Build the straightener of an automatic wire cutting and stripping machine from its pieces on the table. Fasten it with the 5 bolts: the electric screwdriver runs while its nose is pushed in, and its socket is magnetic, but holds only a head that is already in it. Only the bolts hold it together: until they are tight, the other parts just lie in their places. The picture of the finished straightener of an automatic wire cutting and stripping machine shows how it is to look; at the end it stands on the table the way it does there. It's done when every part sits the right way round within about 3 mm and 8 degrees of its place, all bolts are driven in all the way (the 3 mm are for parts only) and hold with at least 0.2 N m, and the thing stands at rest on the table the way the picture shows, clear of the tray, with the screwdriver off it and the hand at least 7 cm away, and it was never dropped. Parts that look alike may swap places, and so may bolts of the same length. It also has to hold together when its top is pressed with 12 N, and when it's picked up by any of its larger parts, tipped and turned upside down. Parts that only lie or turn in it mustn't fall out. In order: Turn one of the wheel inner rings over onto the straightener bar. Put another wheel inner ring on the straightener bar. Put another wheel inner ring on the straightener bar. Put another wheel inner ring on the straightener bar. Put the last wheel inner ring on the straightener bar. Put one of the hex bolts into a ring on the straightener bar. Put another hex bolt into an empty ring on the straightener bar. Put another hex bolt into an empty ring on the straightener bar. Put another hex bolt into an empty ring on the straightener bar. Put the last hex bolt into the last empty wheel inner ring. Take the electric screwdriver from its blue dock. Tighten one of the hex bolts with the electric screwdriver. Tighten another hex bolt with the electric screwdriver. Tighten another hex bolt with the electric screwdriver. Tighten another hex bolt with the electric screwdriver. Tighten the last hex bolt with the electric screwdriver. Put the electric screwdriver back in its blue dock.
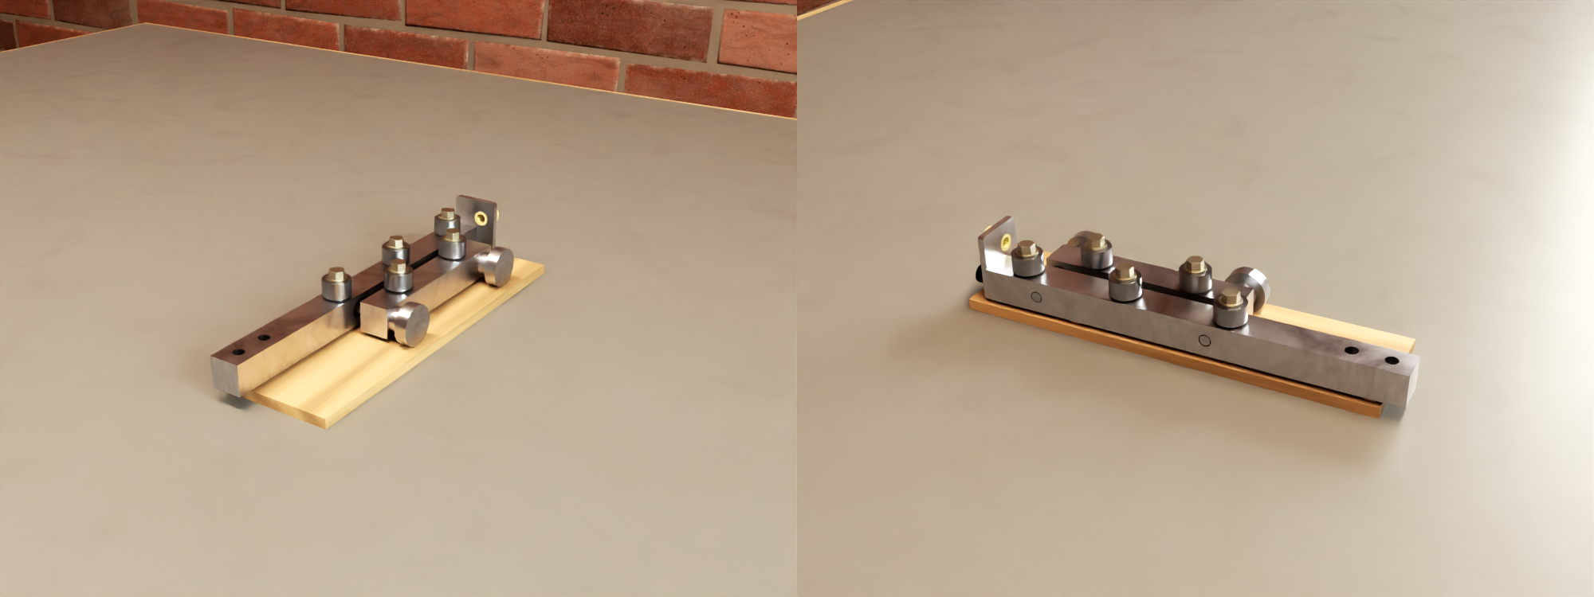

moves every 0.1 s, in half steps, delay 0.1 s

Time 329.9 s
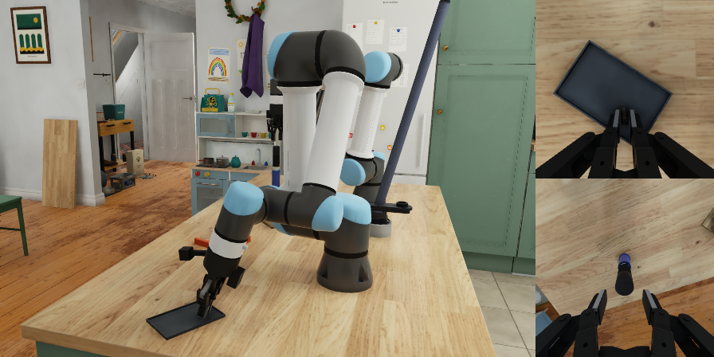C512 R510564764499600500440500420050 L466625476467594509528500596027

hold
hold
hold
hold
L501504502499500498500
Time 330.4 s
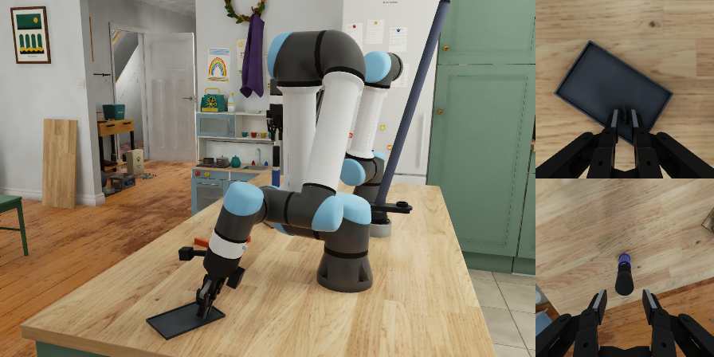C512 R510564764499600500440500420050 L466625476467594510528500596015

hold
L501504502500500500500
hold
hold
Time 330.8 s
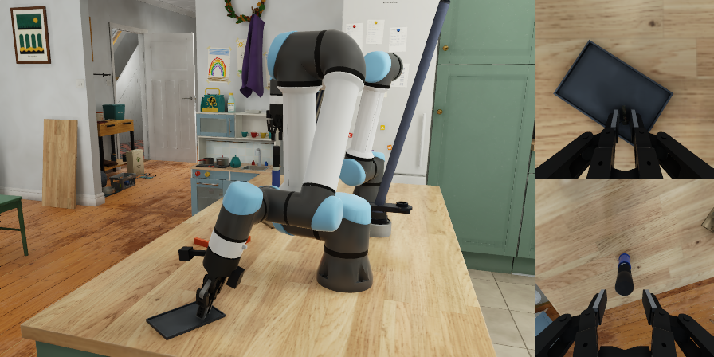C512 R510564764499600500440500420050 L466625476468594509528500596015

L503500501
L506482500503500503500
L513466499507502508500
L519460499514504520500
L523466498519504531500
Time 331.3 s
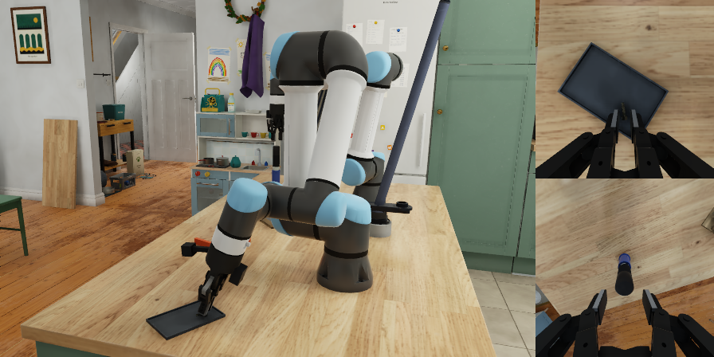C512 R510564764499600500440500420050 L467621476465593512529499596015

L524472495517500538500
L522484496512496541500
L520502496505492541500
L517518495503492535500
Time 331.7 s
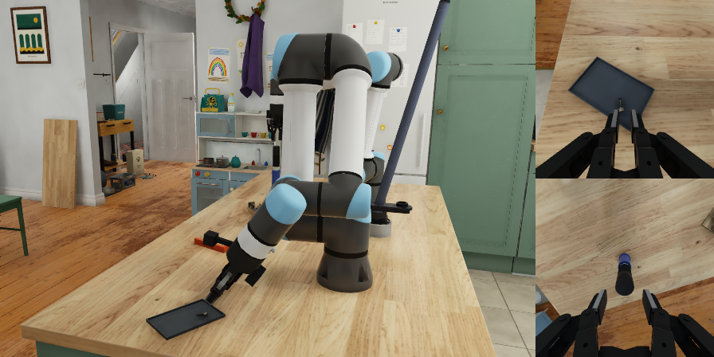C512 R510564764499600500440500420050 L473615475439577521529497596015

L511526496502494521500
L506522498499498509500
L502512499
hold
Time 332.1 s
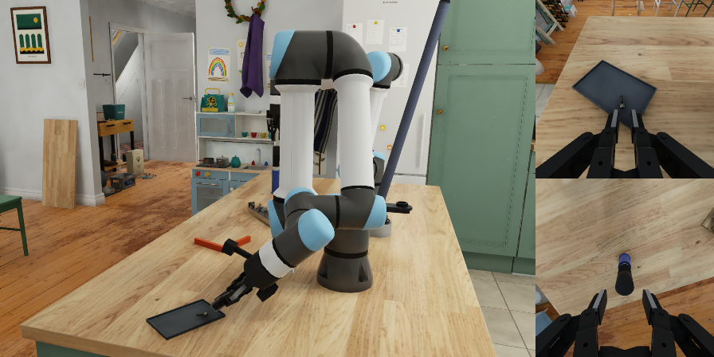C512 R510564764499600500440500420050 L475620475429567520526500596015

hold
hold
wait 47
L498500501
L490502502
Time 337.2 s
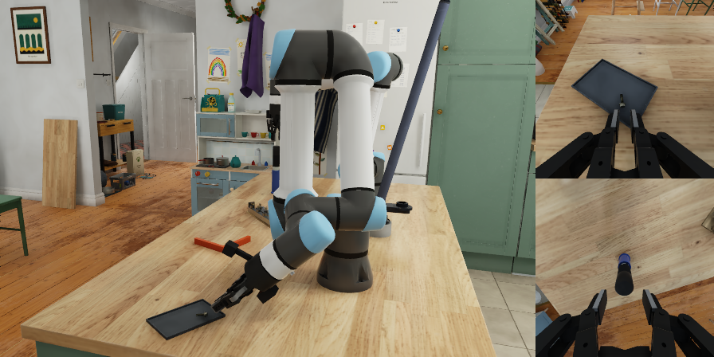C512 R510564764499600500440500420050 L475620475429567519526500596015

L481502501
L479504502502500499500
L479504502
L481508501500498500500
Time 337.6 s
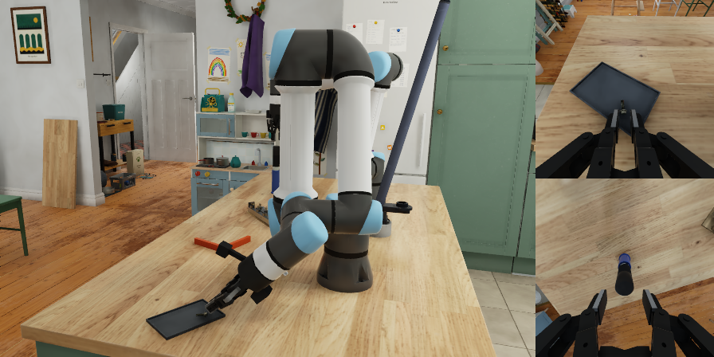C512 R510564764499600500440500420050 L471621475429568520527499596015

L484512502
L486516503
L488516503
L494512502
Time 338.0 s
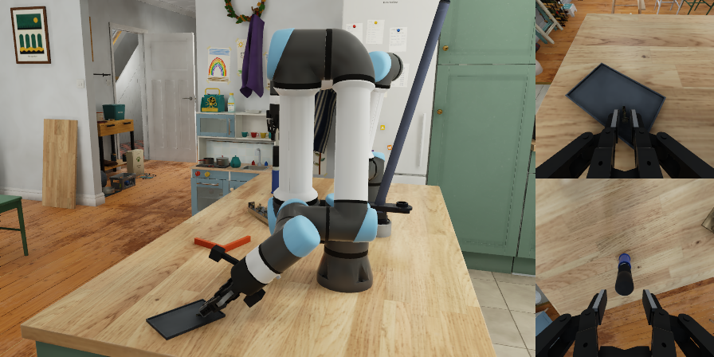C512 R510564764499600500440500420050 L467623475429568519526499597015

hold
L500504500
L500504500500500500485
hold
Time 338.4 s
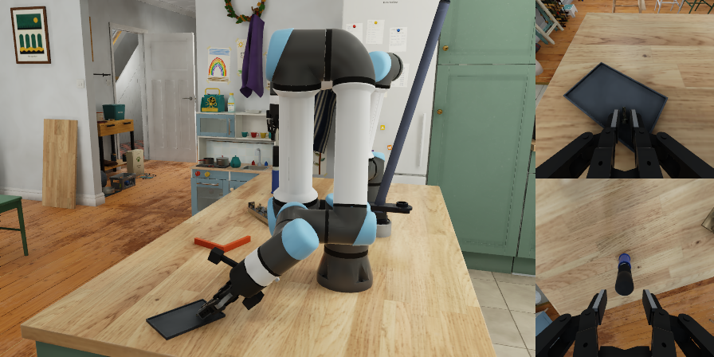C512 R510564764499600500440500420050 L467624475429567519526500597015

hold
L503500501
hold
L498504501
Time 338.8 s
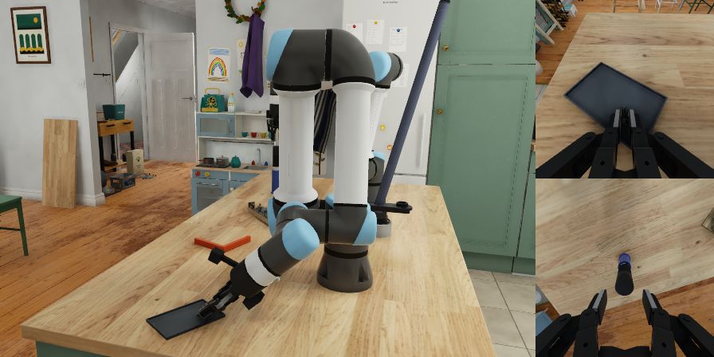C512 R510564764499600500440500420050 L467624475429568519526500597010

hold
L500504500
hold
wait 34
L500490500
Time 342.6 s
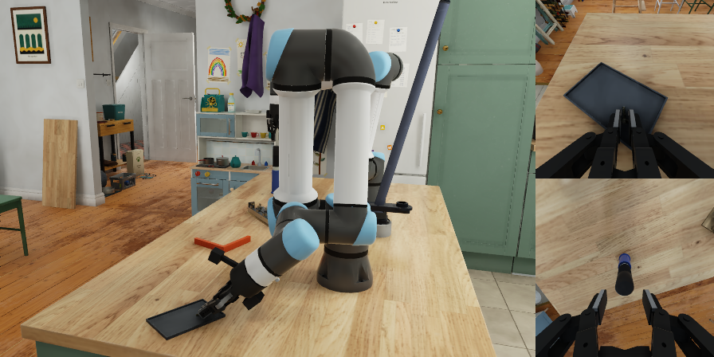C512 R510564764499600500440500420050 L467624475429567519526500597010

L500470500
L501450514503504497500
L506438536508510493500
L510442565512514487500
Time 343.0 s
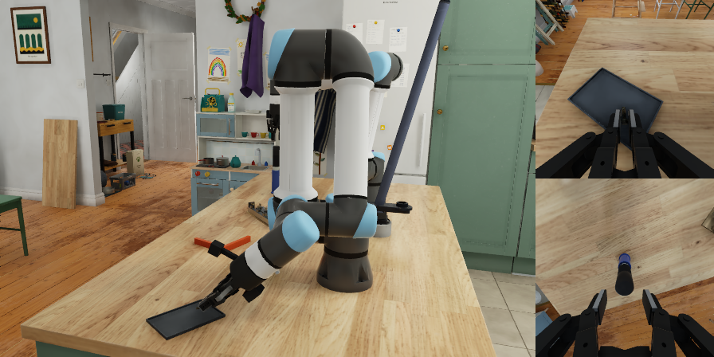C512 R510564764499600500440500420050 L467619477429568520526499596010

L514458589515518483500
L516474601513522480500
L518484605515524477500
L518490607514526475500
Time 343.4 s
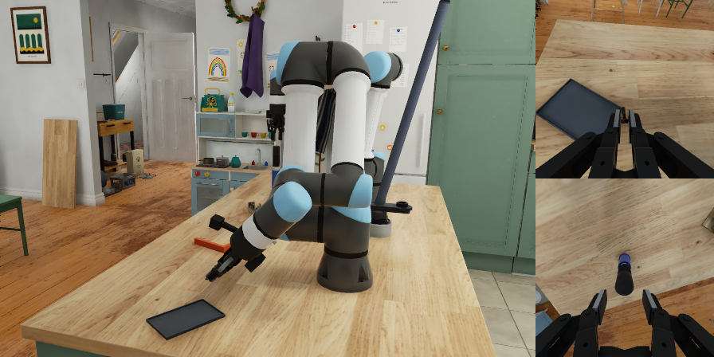C512 R510564764499600500440500420050 L470609494440573533536488592010

L519494609513526473500
L520494610512528470500
L519492609509528468500
L520492606505528468500
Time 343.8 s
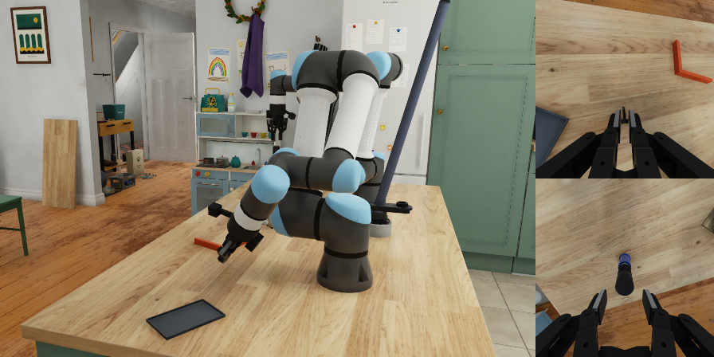C512 R510564764500600500440500420050 L474608517463579549549472583010

L520494606500528468500
L521494608498530467500
L520494606494530468500
L521494608489530468500
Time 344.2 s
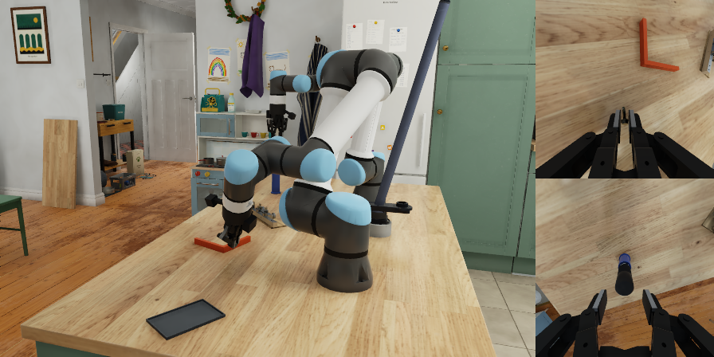C512 R510564764500600500440500420050 L478606540493585553556459572010

L520494606486530469500
L520494606483530472500
L520494604482530475500
L520492604478530476500
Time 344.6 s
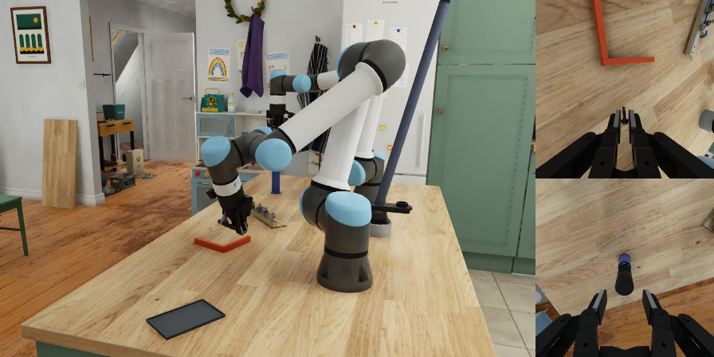C512 R510564764500600500440500420050 L483605565526589538562454563010

L519492602473530481500
L520494604473530485500
L518494607472530489500
L518494605472528494500
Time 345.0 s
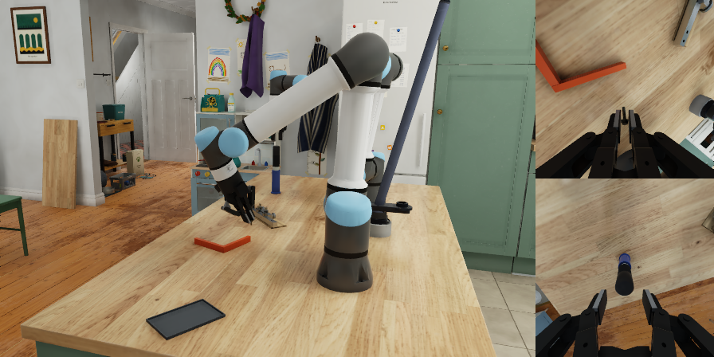C512 R510564764500600500440500420050 L486603584543589515569457558010

L516494601473528496500
L516496601474528499500
L515498604473526502500
L515500604476524505500
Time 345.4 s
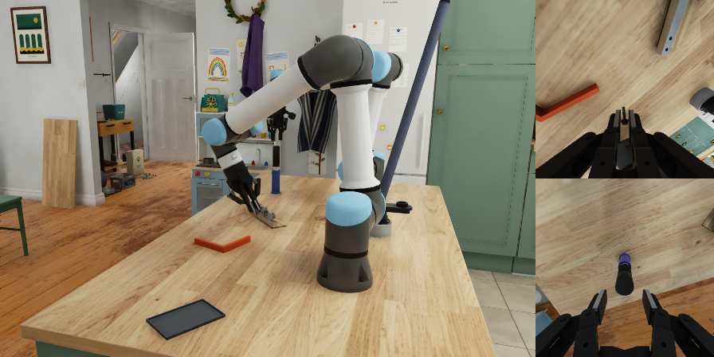C512 R510564764499600500440500420050 L490602610544588483581469549010

L514506602477524507500
L514512600480524510500
L514518596482522509500
L514520589487518510500
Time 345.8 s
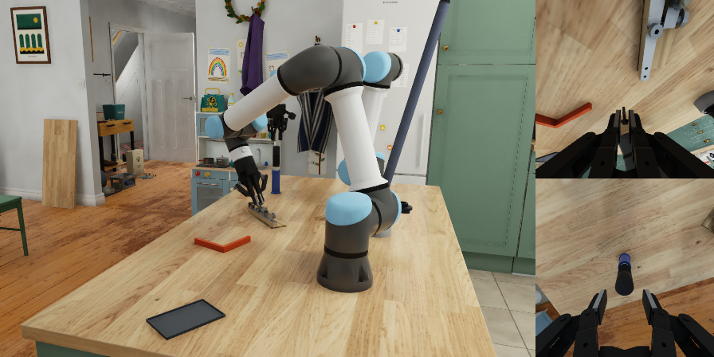C512 R510564764499600500440500420050 L493603632533586461591482538010

L510524575490514508500
L509526565492512507500
L508526553493508505500
L507520540497506503500
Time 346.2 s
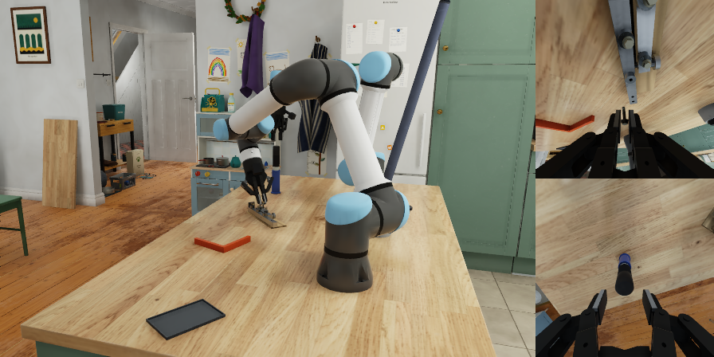C512 R510564764499600500440500420050 L495608648524584451595490529010

L504516531
L502510521
hold
hold
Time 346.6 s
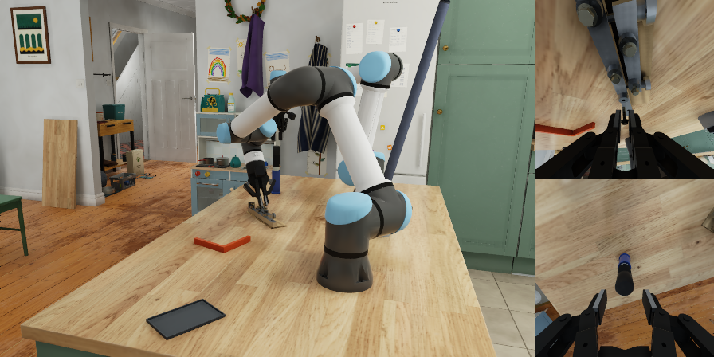C512 R510564764499600500440500420050 L496611653522583449596491527010

hold
hold
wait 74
L500502500
hold
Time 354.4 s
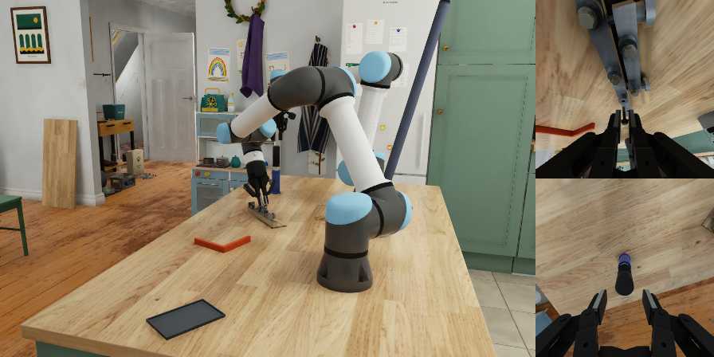C512 R510564764499600500440500420050 L496611653522584450596491527010

L500506500
L500508500
L502510499
L500508500
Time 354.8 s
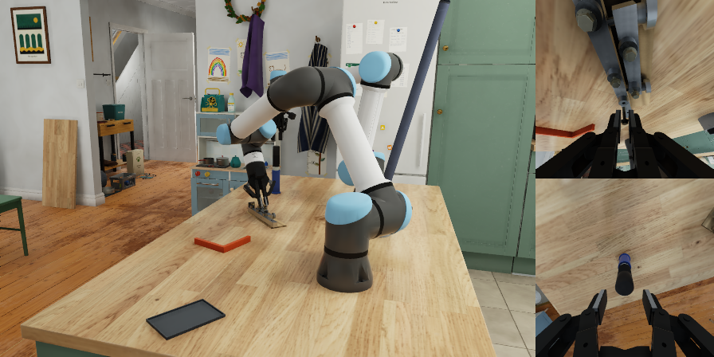C512 R510564764499600500440500420050 L496612653522584450596491527010

L500508500
L500508500
L500510500
L500510500
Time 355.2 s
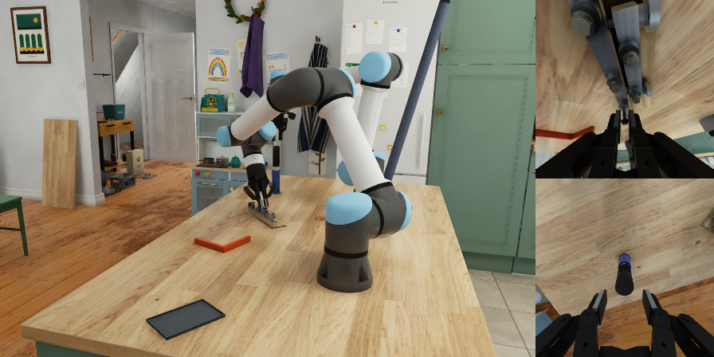C512 R510564764499600500440500420050 L496614653522583450596491527010

L500510500
L499508498
L499506498
L500502500
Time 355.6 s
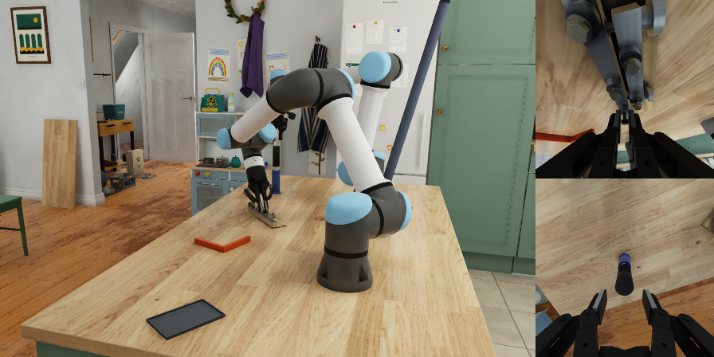C512 R510564764499600500440500420050 L496616653522583450596491527010

hold
hold
L500500500
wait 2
L500500500500500500514
L500500500500500500507
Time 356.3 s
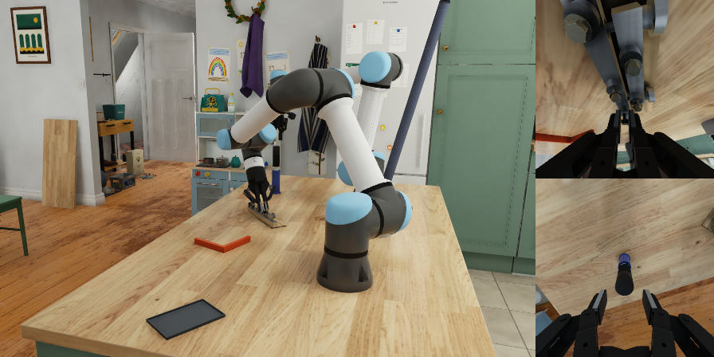C512 R510564764499600500440500420050 L496616653522584450596491527014

hold
hold
hold
hold
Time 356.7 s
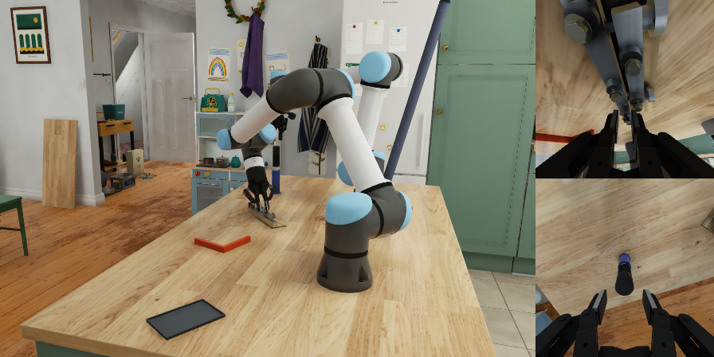C512 R510564764499600500440500420050 L496616653522584450596491527018

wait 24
L500500500501498502500
L500500500506494509500
L502500499508490514500
L504500499511486517500
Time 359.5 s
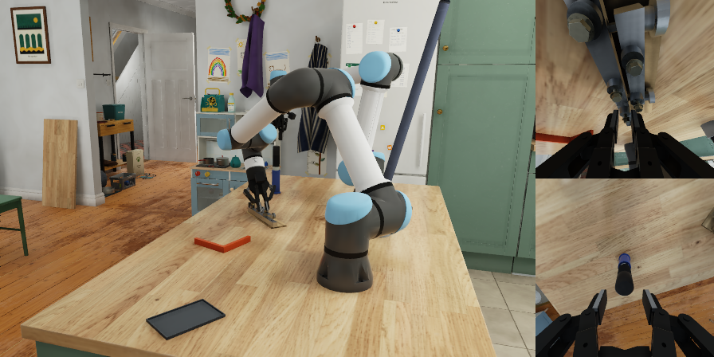C512 R510564764499600500440500420051 L496616653520586452595494530018

L502500499511486517500
L500498500511486517500
L502500499510488515491
L502500499506494510500
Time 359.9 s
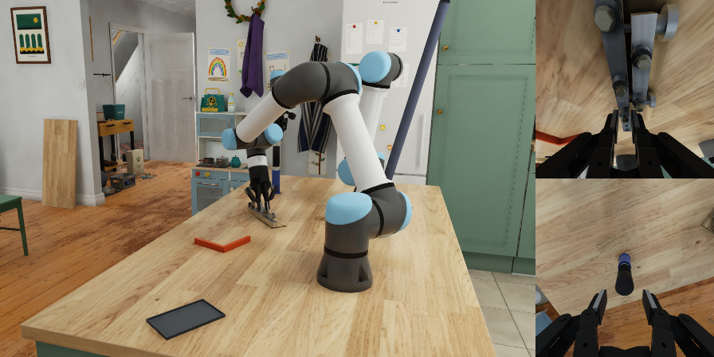C512 R510564764499600500440500420050 L497617653514590460592502539018

hold
hold
hold
L498500501500500494500
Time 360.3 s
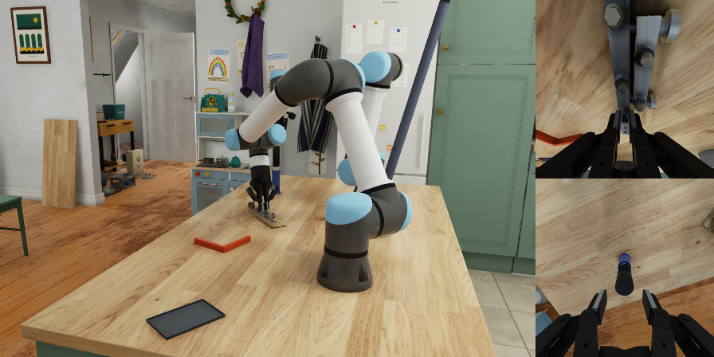C512 R510564764499600500440500420050 L497616653511592463591506541011

L498500501497500488500
L496502500497500486500
L496502500497500486500
L498500501498498490500
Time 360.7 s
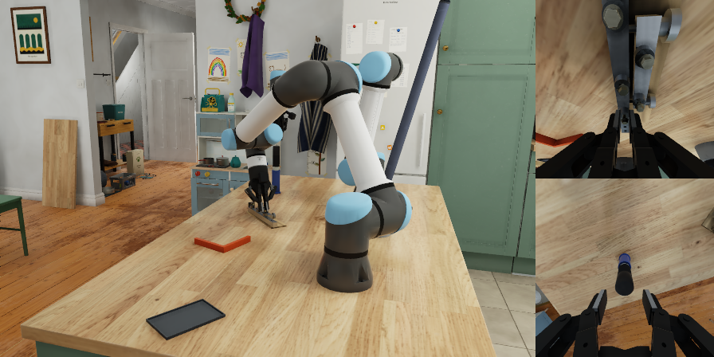C512 R510564764499600500440500420050 L496617653517591461591500541011

L498500501499500492500
hold
hold
hold
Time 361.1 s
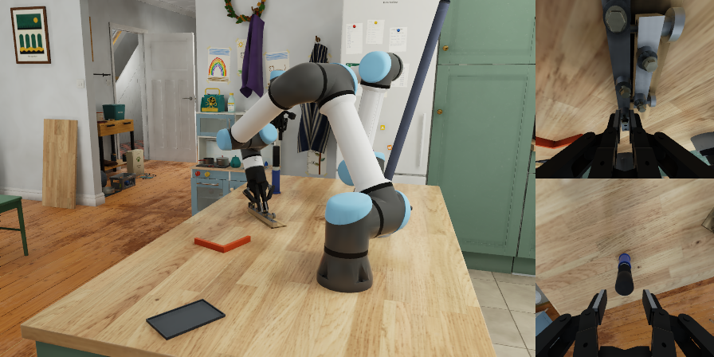C512 R510564764499600500440500420050 L496617653523589460591495541011

hold
hold
L500500500500500500507
hold
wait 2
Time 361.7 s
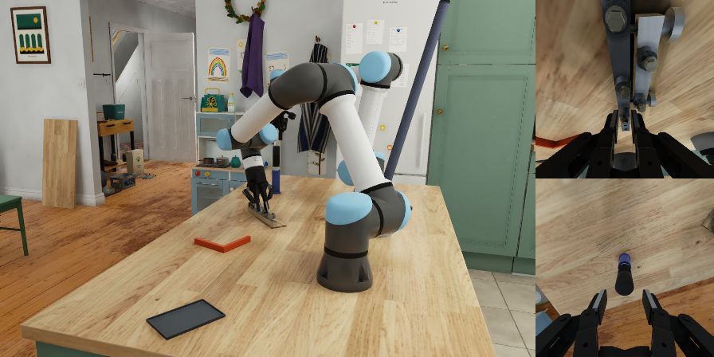C512 R510564764499600500440500420050 L496617653523589460591495541018

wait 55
R498508501
R497524503
R497538503
R497544503
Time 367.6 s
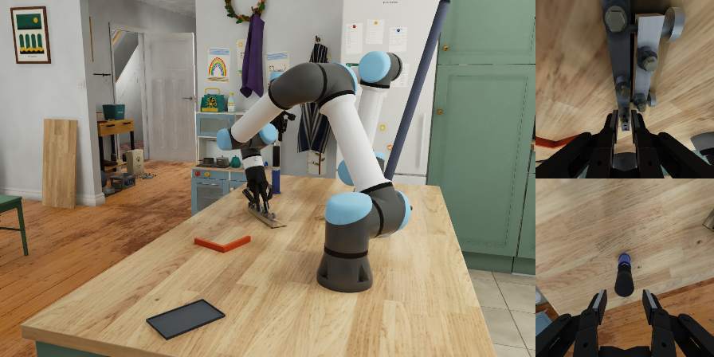C512 R510567764500600500440500420050 L496617653523589460591495541018

R497542503
R499540503
R500532500
R500524500502500499500
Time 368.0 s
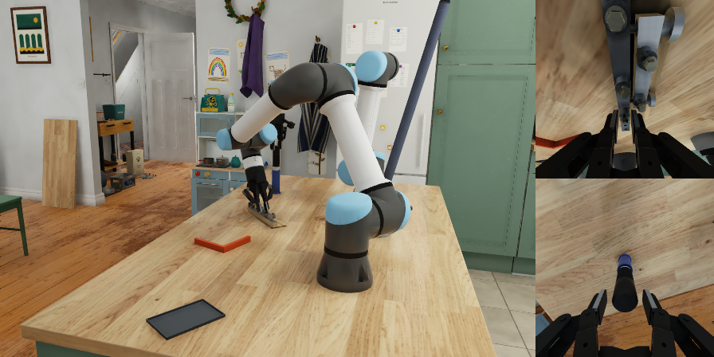C512 R509575765500600500440500420050 L496617653523589460591495541018

R500514500502500499460
R500506500500500500460
R500500500500500500460
R500502500500500500490
